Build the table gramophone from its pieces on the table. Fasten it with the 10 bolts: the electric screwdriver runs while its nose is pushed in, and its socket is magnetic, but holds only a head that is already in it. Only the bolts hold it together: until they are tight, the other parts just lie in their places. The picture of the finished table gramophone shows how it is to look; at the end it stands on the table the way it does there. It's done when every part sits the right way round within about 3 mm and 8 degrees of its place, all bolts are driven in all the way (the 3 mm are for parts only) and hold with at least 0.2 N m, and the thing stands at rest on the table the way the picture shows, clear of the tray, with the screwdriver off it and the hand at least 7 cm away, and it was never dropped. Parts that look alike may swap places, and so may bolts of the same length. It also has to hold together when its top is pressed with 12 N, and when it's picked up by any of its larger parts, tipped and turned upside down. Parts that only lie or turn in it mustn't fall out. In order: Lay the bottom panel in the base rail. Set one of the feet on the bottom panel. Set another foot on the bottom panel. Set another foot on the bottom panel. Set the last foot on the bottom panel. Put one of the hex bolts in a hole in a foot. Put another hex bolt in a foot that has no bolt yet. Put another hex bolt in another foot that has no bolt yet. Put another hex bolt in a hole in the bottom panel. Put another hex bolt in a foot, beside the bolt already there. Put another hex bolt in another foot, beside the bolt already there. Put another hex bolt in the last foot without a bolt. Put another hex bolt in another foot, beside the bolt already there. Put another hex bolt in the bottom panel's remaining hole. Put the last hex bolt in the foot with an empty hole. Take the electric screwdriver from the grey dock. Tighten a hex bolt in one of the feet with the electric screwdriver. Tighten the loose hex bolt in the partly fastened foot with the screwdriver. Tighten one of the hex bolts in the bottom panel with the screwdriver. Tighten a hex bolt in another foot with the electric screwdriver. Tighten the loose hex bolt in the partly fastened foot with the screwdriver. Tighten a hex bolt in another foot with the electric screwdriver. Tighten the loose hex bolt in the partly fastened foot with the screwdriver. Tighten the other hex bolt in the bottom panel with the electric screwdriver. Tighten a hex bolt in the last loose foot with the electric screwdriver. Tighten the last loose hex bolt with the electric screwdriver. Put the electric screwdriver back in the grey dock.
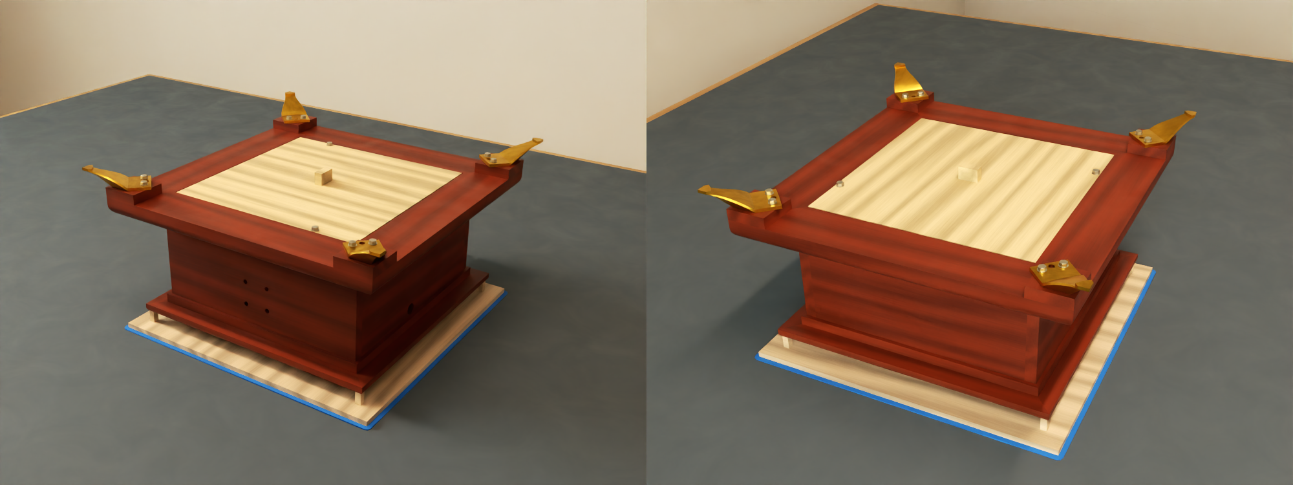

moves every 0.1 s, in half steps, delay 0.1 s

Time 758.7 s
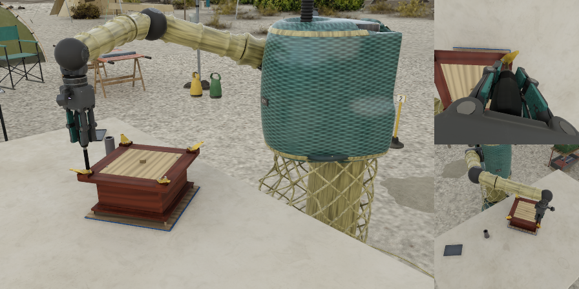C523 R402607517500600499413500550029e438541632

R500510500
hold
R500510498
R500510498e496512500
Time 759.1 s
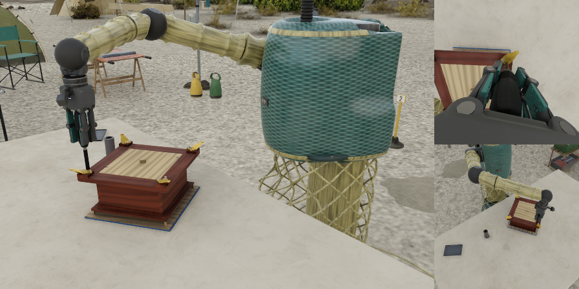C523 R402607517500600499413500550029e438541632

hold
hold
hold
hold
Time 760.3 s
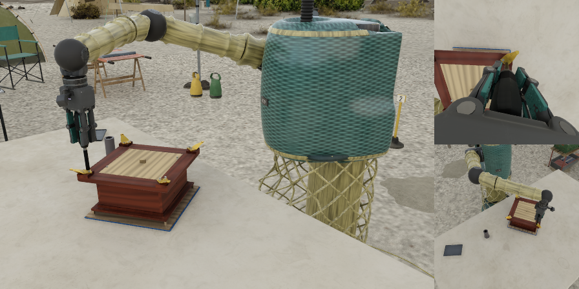C523 R402607517500600499413500550029e438542632

hold
hold
hold
hold
hold
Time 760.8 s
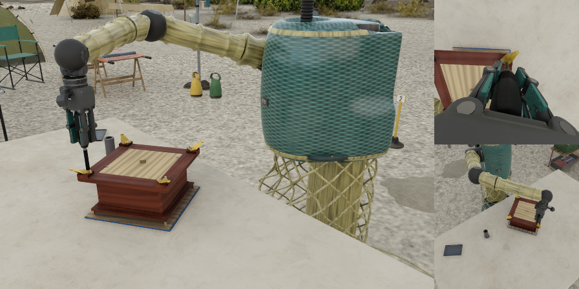C523 R402607517500600499413500550029e438542632

hold
hold
hold
hold
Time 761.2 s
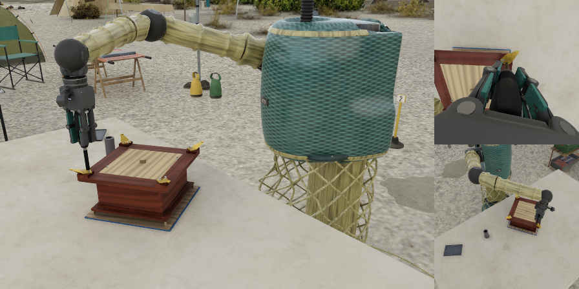C523 R402607517500600499413500550029e438542632

hold
hold
hold
hold
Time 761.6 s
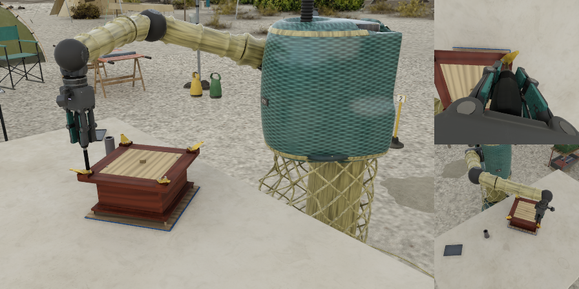C523 R402607517500600499413500550029e438542631

hold
hold
hold
hold
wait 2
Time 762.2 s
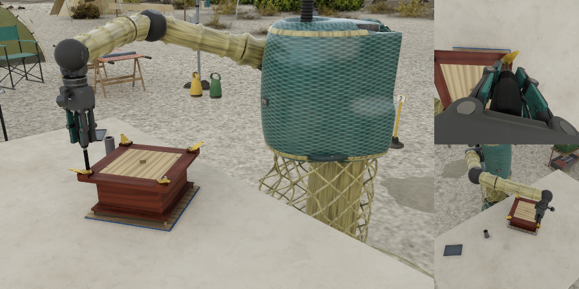C523 R402607517500600499413500550029e438542631

hold
hold
hold
hold
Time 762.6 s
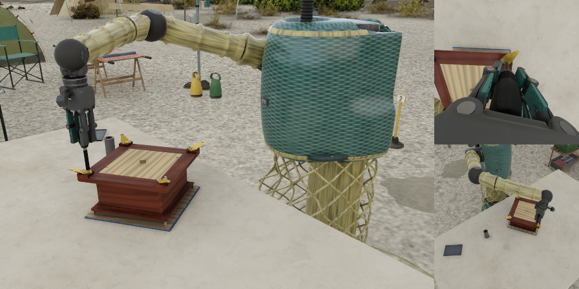C523 R402607517500600499413500550029e438542631

hold
hold
hold
hold
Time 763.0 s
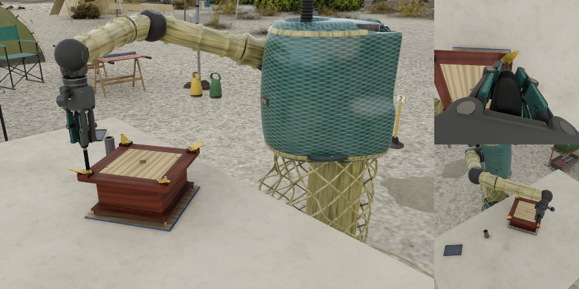C523 R402607517500600499413500550029e438542631

hold
hold
hold
hold
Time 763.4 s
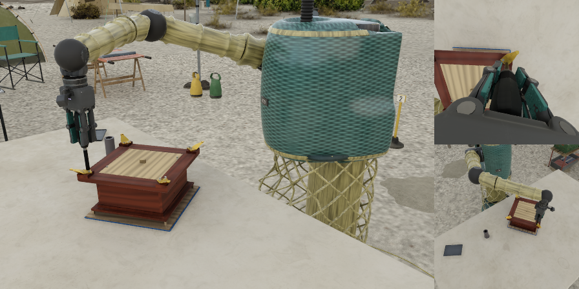C523 R402607517500600499413500550029e438542631

hold
hold
hold
hold
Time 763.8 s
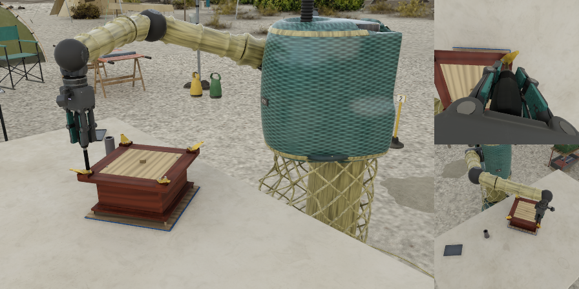C523 R402607517500600499413500550029e438542631

hold
hold
R500504500
R500496502
